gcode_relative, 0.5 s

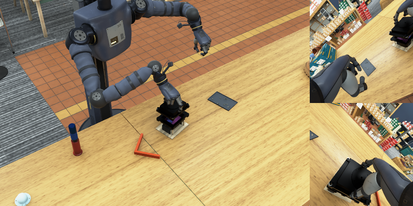R 576 -74 167, 1 2 -100, 100 -2 1, 84, tips 15 -2 125, 24 97 126, 6 97 125, -10 43 56, -22 42 51. L 497 271 263, 0 0 -100, -97 25 0, 8, tips 17 -30 106, 18 -64 108, 6 -43 74, -10 -40 66, -21 -39 60. Base. Camera 1391 -1172 1415, -48 56 -67, 76 64 -1

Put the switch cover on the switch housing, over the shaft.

T1 G91 G1 X2.3 Y-0.5 Z-8.5 A0.0 B0.0 C0.0 S68.9
T2 G91 G1 X0.0 Y0.0 Z0.0 A0.0 B0.0 C0.0 S8.1
